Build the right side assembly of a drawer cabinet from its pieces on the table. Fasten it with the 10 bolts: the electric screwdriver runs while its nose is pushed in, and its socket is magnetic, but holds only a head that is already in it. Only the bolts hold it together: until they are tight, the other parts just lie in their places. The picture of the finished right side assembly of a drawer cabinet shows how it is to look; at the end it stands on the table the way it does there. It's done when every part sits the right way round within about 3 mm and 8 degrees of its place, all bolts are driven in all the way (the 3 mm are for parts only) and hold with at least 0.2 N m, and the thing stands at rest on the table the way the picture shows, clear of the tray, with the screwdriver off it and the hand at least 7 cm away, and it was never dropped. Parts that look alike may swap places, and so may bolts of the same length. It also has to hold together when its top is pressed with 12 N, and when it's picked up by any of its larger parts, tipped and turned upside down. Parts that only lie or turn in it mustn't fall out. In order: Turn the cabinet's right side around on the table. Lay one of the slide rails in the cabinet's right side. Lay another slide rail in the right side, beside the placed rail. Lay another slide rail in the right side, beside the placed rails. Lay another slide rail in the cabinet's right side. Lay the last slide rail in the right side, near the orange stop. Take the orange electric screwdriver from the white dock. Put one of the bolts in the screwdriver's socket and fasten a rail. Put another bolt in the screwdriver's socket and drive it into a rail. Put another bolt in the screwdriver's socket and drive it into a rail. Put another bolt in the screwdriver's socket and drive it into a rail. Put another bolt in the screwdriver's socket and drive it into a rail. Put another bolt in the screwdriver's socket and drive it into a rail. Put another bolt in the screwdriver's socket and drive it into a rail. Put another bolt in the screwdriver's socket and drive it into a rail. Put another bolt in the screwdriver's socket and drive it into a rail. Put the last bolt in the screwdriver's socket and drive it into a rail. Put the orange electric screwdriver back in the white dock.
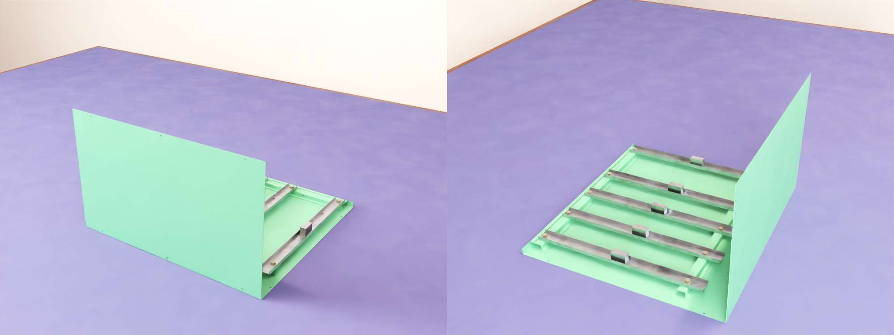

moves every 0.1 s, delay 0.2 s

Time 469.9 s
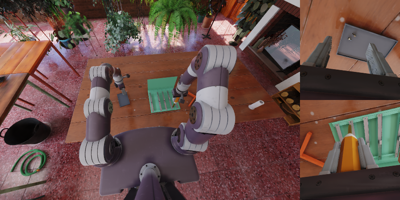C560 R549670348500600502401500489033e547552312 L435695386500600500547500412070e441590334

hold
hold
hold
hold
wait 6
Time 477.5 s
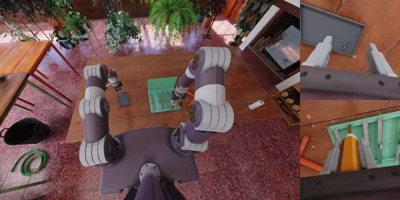C560 R549675346500600502401500489033e547555315 L428695382500600499453501588070e436588333

hold
hold
hold
hold
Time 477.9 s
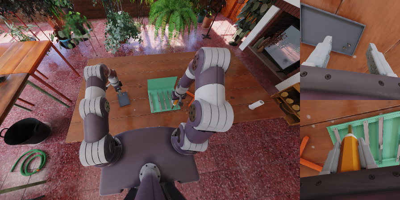C560 R549676346500600502401500489032e547555315 L428695382501600499453501588070e436588333

R500502498
hold
hold
hold
R500502498
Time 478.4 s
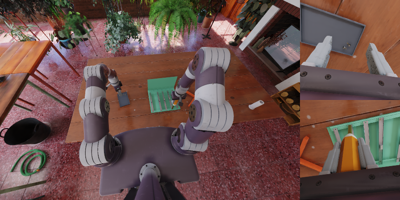C560 R549676346500600502401500489033e547555315 L428695382500600499453501588070e436588333

hold
hold
hold
R500502499
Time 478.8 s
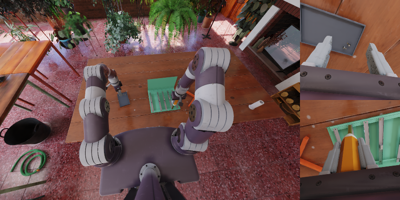C560 R549676346500600502401500489033e547555315 L428695382500600499453501588070e436588333

hold
hold
R499502498
hold
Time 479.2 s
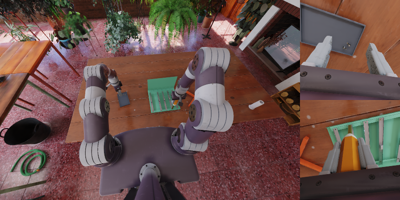C560 R549676346500600502401500489033e547556316 L428695382501600499453501588070e436588333

R500502498
hold
hold
R501502498
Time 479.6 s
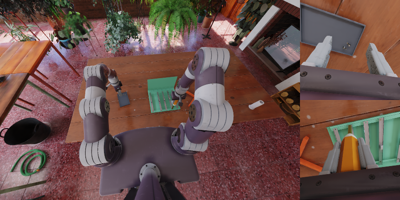C560 R549676346500600502401500489033e547556316 L428695382501600499453501588070e436588333

hold
hold
R500502499
hold
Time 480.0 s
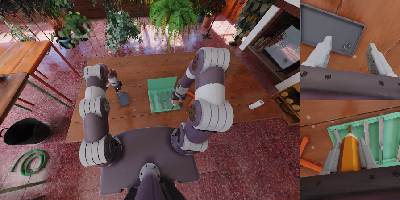C560 R549677346499600502401500489033e547556316 L428695382501600499453501588070e436588333

R500502498
R500502498
hold
hold
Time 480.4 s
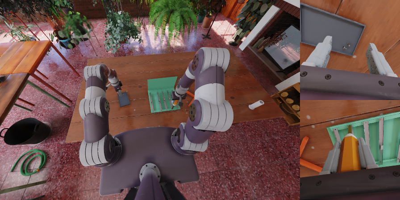C560 R549677346500600502401500489033e547556316 L428695382501600499453501588070e436588333

hold
R500502498
hold
hold
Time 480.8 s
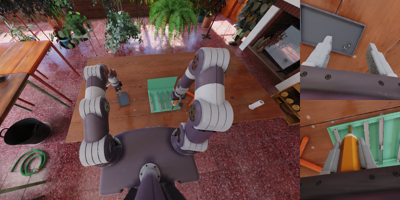C560 R549677346500600502401500489033e547556316 L428695382501600499453501588070e436588333

hold
R500502498
hold
hold
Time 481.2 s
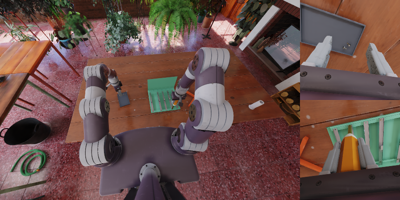C560 R549677346500600502401500488033e547556316 L428695382501600499453501588070e436588333

R500502498
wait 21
L502503501501502500460
R501500499 L505511503501504500460
R502499499499500501500 L507517504500506501460
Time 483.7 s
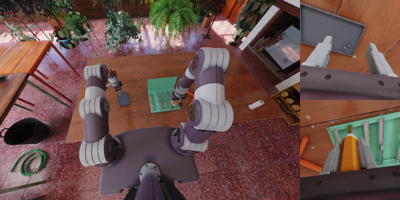C560 R549677346500600502401500489033e547556316 L428695382500600500453501588070e436589333

R504499499499500503500 L507519503500506501472
R507501499499500505500 L506517502501505500500
R508501499499500506500 L504515501501503500500
R510501499499501506500 L502512500
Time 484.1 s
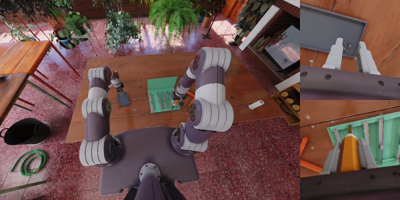C560 R550676346495600501401496488033e549556316 L430702383500600500461500592012e438596335

R510501499499500507500 L500509499
R511502500499500507500 L500507500
R511502500499500507500 L500505499
R511503500499500507500 L500503499
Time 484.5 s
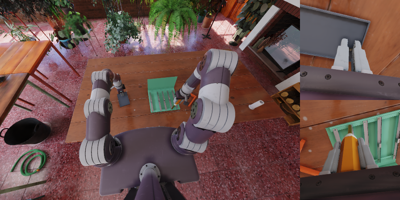C560 R554677347480598500403480488033e557559316 L431708384500600500462500593012e438600336

R510502500499500507500
R509502500499501506500
R509502500499500505500
R508501500500500505500
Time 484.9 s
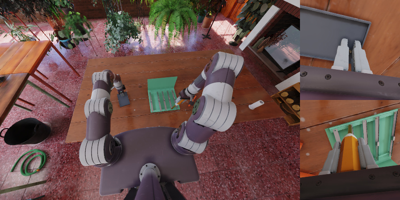C560 R557678347469595498406469489033e563562317 L431708384500600500462500593013e438601336

R506501499500500503500
R503499499500500500500
R502497499500500499500 L499501499500500500500
R501493499
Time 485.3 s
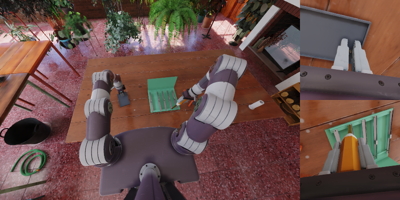C560 R560678348460592498409460490033e567565318 L431708384500600500462500593013e438601336

R501489500
R500490500
hold
R499497499
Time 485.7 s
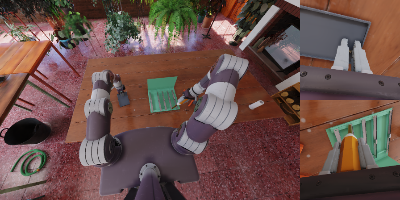C560 R560675348462592498408462489033e566563316 L431708384500600500463500593013e438601336

hold
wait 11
R497495499 L500500499500500500495
R493486500499500501500 L499499499
R484478500499500502500
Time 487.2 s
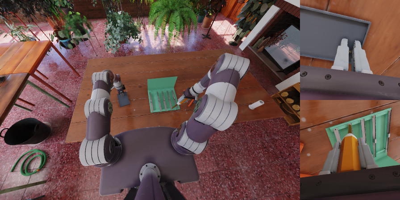C560 R560675348462592497408462490033e566562316 L431708384500600500463500593013e438601336

R469475500500500504500 L499498499
R457476499500499506500 L499498499500500500497
R451478499499499507500
R450480499499500509500 L500500499
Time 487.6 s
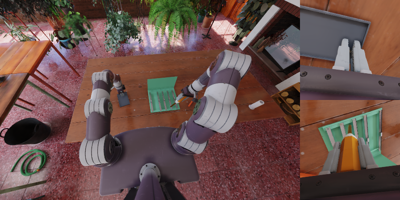C560 R551667348458591497410458490033e559556313 L431708384500600500463500593010e438601336

R450481497499500510500
R451481497499500510500 L500497499
R450481496499500510500 L499491498
R452482496499500510500 L495490496
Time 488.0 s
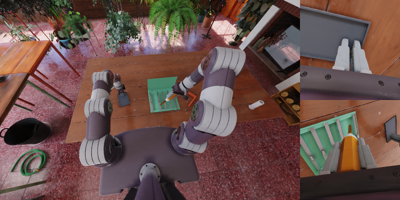C560 R530659347448585495415448490032e551552310 L431708384500600500463500593010e438601336

R455482494499499508500 L489494492
R460484494500499507500 L487500491
R468487494500500505500 L492506494
R478491495 L497507498500500500504
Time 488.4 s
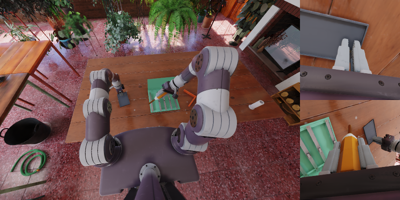C560 R510652346439579493422439491033e544550308 L428706382500600500463500593010e435597335

R490495497500500502500 L500504499
hold
hold
R500498499 L500499499
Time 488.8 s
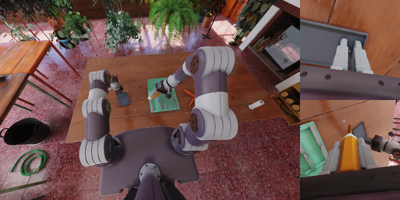C560 R503649344436577493424436491033e542549307 L427708381500600500463500593014e435599335

hold
hold
hold
hold
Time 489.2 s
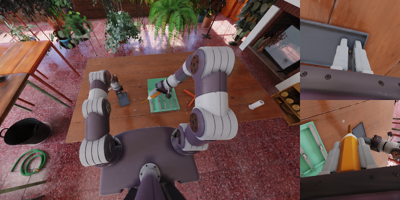C560 R502649344436576493424436491033e542549307 L427708381500600500463500593014e435599335

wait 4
L500498499500499500500
L501492499500494500500
L501487499500487500500
L501487500500476500500
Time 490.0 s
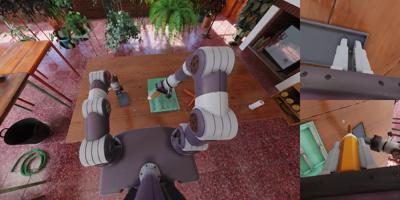C560 R502649344436577493424436491033e542549307 L427707381500600500459500591014e435598335

L501490500500467500540
L501493499500460500540
L501494500500457500540
L501494500500456500517
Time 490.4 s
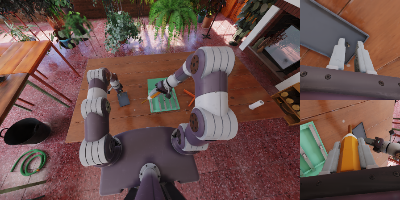C560 R502649344436576493424436491033e542549307 L427703381500600500423500564053e435595334

L501494499500456500500
L501494499500455500500
L501495500500455500500
L501495500500456500500
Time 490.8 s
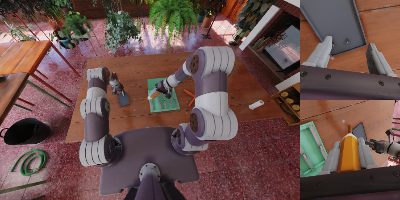C560 R502649344436576493424436491033e542549307 L428701382500600500400500495070e436593334

L501496500500456500500
L501496499500456500500
L501496499500456500500
L501495499500455500500
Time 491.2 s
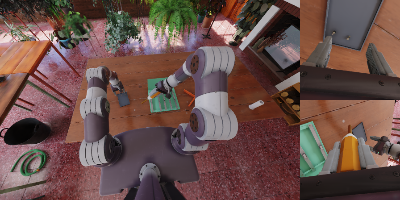C560 R502649344436577493424436491033e542549307 L428700382500600500419500442070e436592334

L501496499500455500500
L501496499500456500500
L501496500500456500500
L501495500500456500500
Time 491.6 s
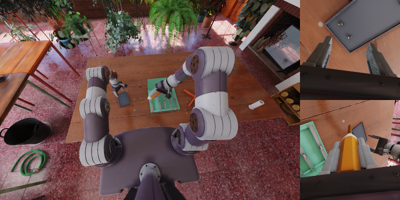C560 R502649344436577493424436491033e542549307 L428698382500600499479499402070e436591333

L501496500501456500500
L501496499501456500500
L501496499500455500500
L501496500500455500500
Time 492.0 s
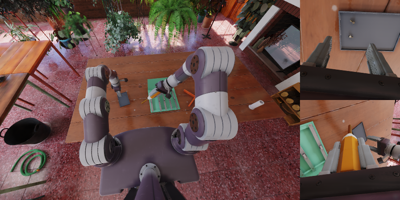C560 R502649344436576493424436491033e542549307 L429697382500600500544500410070e436590333

L501496500500456500500
L501495500500457500500
L501495500500458500500
L501496500500465500500
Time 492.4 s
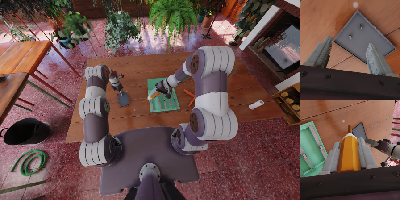C560 R502649344436577493424436491033e542549307 L429695382501600500586499448070e437589333

L500497499500474500500
L500498499500485500500
hold
hold
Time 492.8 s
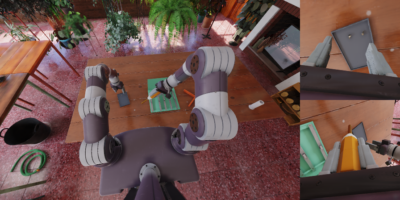C560 R502649344436576493424436491033e542549307 L429694383501600500599499486070e437589333

hold
hold
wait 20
L500499499500500500460
L500504496500499501460
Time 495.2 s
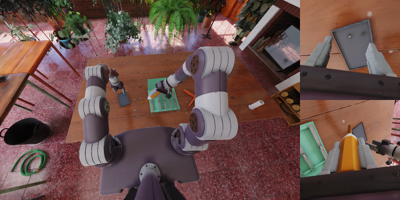C560 R502649344436577493424436491033e542549307 L429695383501600500599499486070e437589333

L499512493500498501460
L499518490500497500479
L499519489500497500500
L500517491501498500500
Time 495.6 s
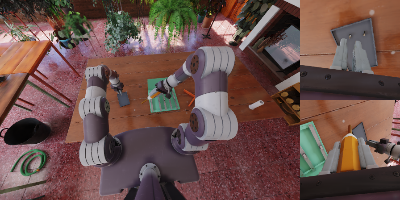C560 R502649344436576493424436491033e541549307 L429699380500600500599500489008e436591333

L500514494501498500500
L500511497
L500508499
L500506500
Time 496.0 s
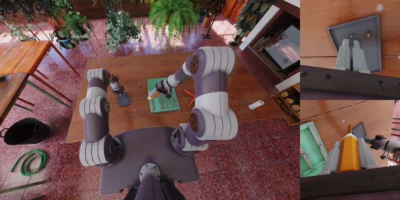C560 R502649344436577493424436491033e542549307 L429706378500600500600500492008e436595334

L500505499
L500502499
hold
hold
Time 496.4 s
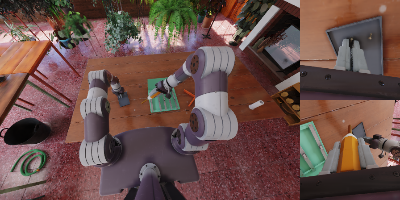C560 R502649344436577493424436491033e542549307 L429708378500600500600500492008e436597334

hold
hold
L500500499
L500501499
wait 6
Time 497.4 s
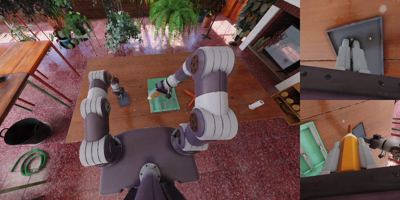C560 R502649345436576493424436491033e541549307 L428708378500600500600500492008e436597334

hold
L500500500
hold
L500500501
L500500500500500500503
L500500500500500500503
L500500499500500500503
L501500499500500500496
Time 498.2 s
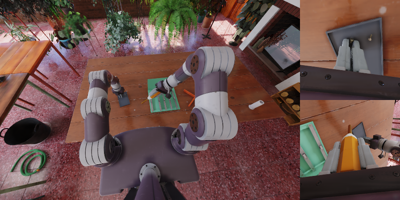C560 R502649345436577493424436491033e542549307 L428708379500600500600500492011e436598334

hold
hold
hold
hold
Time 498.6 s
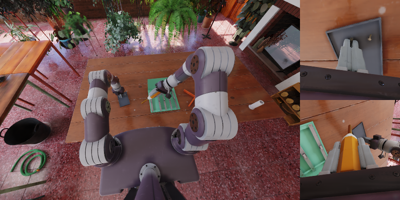C560 R502649345436576493424436491033e542549307 L429708379500600500600500492003e436598334

L500500499500500500495
hold
hold
hold
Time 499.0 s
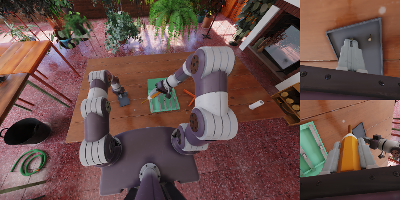C560 R502649345436576493424436491033e541549307 L429708379500600500600500492002e436598334

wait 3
L500499498
L499497498
L499493499
L500489500
L500485500
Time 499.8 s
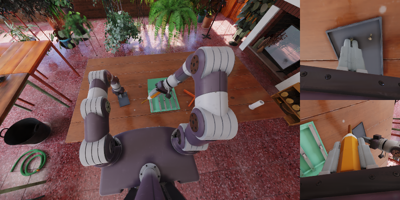C560 R502649344436577493424436491033e542549307 L428707378500600500600500492002e436597334

L500483500
L500487500
hold
L500498499
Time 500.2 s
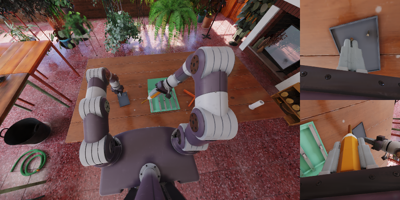C560 R502649344436576493424436491033e542549307 L428702379500600500600500492002e436592333

hold
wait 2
L503497496500503500500
L507492490501509498500
L514490481502516495500
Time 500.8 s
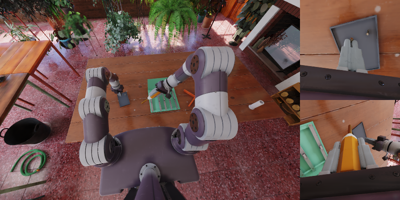C560 R502649344436577493424436491033e542549307 L428701379500600500600500491002e436591333

L522491471503525491500
L529495464504532487500
L531497461506535483500
L531497460509536482500
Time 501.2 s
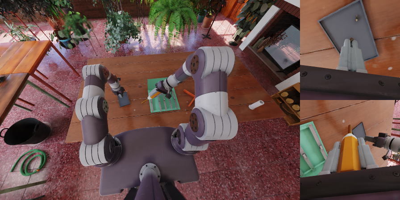C560 R502649344436576493424436491033e542549307 L436698370509600502593493463002e437582329

L531496461512535481500
L533495461514534481500
L534494461516534483500
R497502499 L533493463518532485500
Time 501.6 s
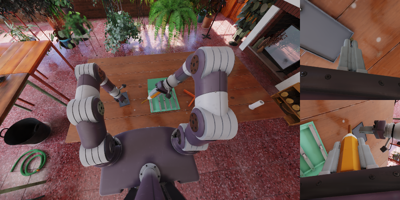C560 R502649345436576493424436491033e542549307 L449697354535594505558482421002e434579323

R489511499 L529493469516526489500
R481519498 L524492477512518493500
R478523497 L519490488506510496500
R480522496 L513490495502505498500
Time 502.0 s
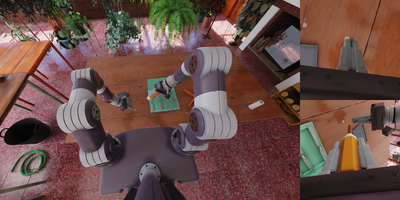C560 R499653345436577493424436491033e539552310 L462695340553584507519497402002e435579317

R485516496
R491509496
R496503498
hold
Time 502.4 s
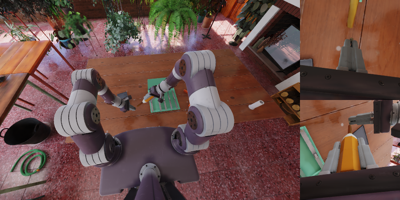C560 R491662343436577493424436491033e535557313 L466692338556583506512500401002e437578315

hold
hold
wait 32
R500500496
R499503492
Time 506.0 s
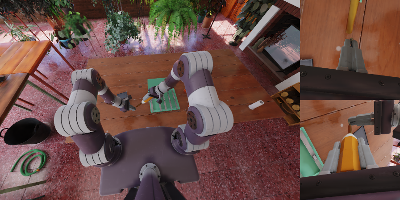C560 R491662343436577493424436491033e535558313 L466692338556583507512500401002e437578315

R498503492
R497502495
R497502498 L500498499
R498502499
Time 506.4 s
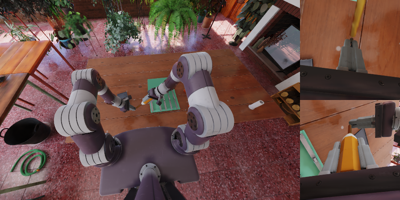C560 R489664341436577493424436491033e534558313 L466692338556583507512500401002e437578316

R498501499
R498501498
R498501498
R498502498
